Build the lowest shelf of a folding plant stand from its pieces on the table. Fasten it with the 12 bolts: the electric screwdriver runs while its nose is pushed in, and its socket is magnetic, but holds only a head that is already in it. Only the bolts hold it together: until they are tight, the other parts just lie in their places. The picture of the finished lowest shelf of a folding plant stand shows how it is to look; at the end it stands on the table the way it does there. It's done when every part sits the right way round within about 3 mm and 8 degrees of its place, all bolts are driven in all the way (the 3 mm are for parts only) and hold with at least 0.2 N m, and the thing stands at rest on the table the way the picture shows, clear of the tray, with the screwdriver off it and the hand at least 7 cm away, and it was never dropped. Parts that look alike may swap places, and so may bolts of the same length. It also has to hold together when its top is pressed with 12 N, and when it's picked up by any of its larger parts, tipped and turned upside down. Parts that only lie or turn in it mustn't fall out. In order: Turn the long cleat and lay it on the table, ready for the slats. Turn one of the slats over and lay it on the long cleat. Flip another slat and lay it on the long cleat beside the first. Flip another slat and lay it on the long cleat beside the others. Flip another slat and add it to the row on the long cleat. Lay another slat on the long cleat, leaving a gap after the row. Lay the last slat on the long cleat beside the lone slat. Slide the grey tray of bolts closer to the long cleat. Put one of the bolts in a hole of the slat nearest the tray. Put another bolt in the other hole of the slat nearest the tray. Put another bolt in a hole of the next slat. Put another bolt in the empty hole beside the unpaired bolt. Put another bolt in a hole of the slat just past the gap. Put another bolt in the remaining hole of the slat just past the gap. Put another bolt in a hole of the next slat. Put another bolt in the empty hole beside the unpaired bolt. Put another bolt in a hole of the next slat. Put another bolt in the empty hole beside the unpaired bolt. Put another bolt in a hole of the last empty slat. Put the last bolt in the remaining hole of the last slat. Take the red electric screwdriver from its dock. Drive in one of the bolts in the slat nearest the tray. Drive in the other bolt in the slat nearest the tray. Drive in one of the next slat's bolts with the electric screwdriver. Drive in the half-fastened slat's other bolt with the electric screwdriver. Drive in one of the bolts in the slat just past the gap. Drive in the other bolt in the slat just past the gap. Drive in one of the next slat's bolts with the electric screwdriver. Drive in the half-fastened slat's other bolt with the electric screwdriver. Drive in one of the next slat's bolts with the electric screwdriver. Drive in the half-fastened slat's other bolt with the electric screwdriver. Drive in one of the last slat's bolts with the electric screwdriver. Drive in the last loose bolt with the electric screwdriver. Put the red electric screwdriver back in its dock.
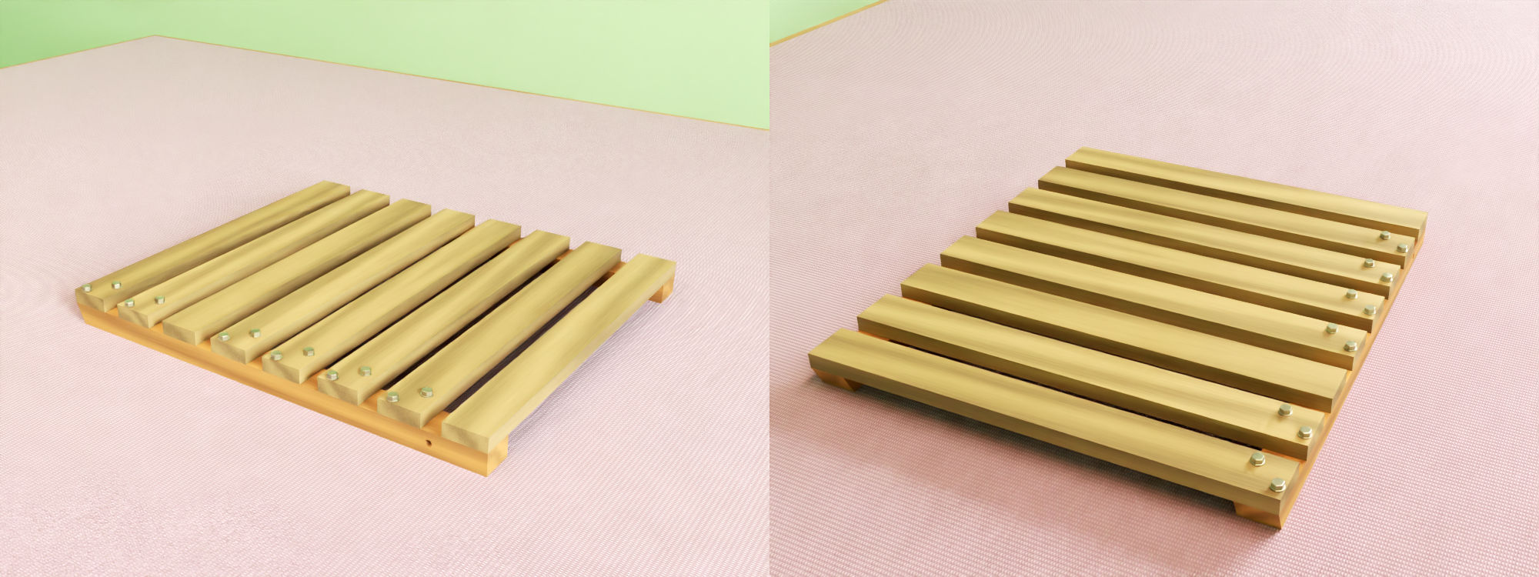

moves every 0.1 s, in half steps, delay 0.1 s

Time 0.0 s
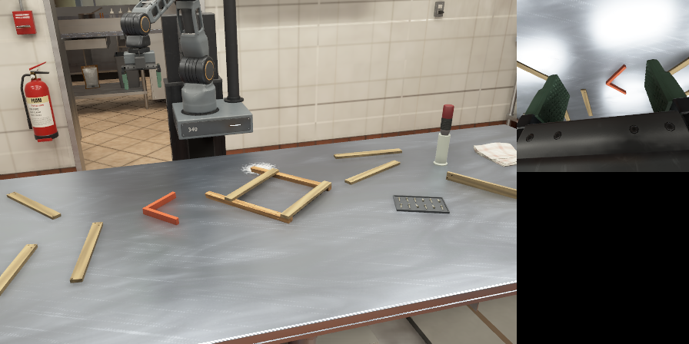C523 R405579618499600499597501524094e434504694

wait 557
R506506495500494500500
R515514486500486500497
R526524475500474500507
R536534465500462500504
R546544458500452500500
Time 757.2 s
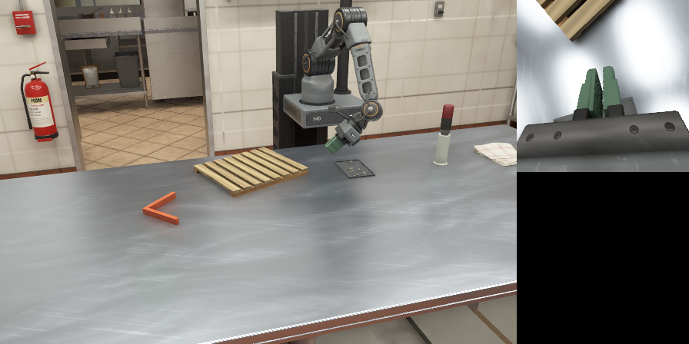C523 R558640626430571499500501600006e581534672

R401500528494534466500
R405502530493534468500
R407502533492534466500
R408502538489534466500
R411502545486536468500
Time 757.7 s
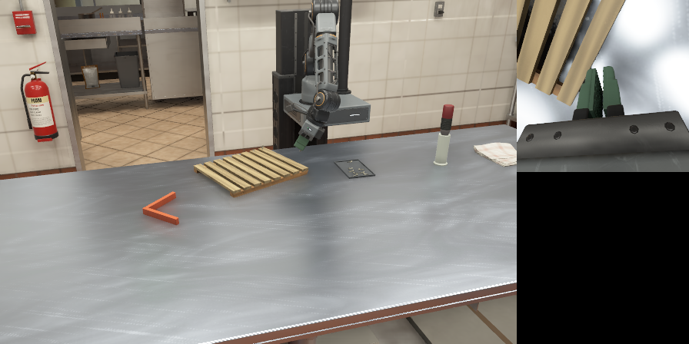C523 R532640633457590513531501595006e559527676

R417504549484536469500
R420502554482536471500
R421500561479536473500
R421500565478536474500
R424502566478534474500
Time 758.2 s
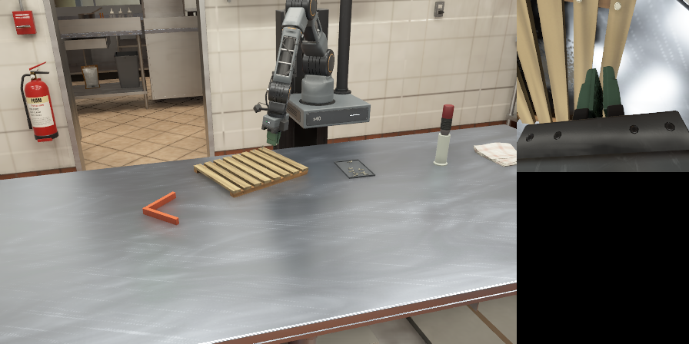C523 R509640647488599507562502579006e539522687

R432508560477532477500
R445514553478530481500
R462520536483522488500
R484526515
R498524501
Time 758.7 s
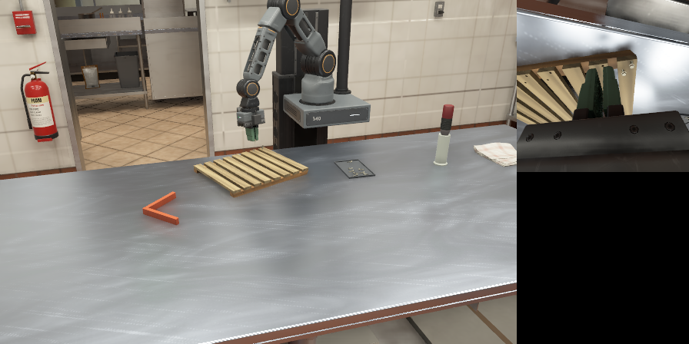C523 R492643662506599488582502558006e525522698

hold
hold
hold
hold
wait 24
R502504499
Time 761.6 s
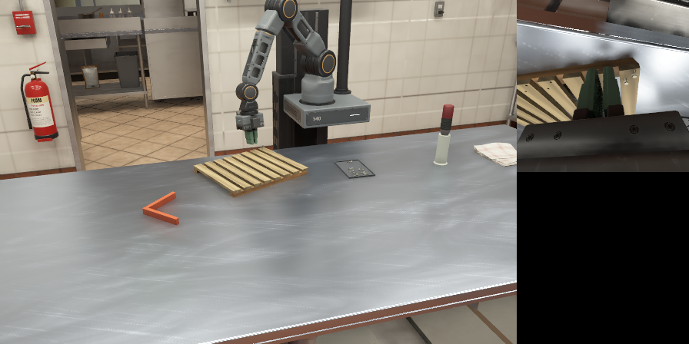C523 R492646662506599488582502557006e523524697

R503510498
R502514496
R500512497
R500506500
R500504500
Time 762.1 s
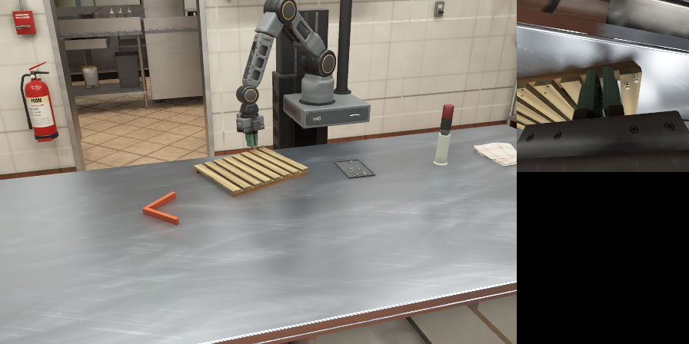C523 R493649662506599488582502557006e522526696

hold
R502502499
hold
R500502500
R500502500
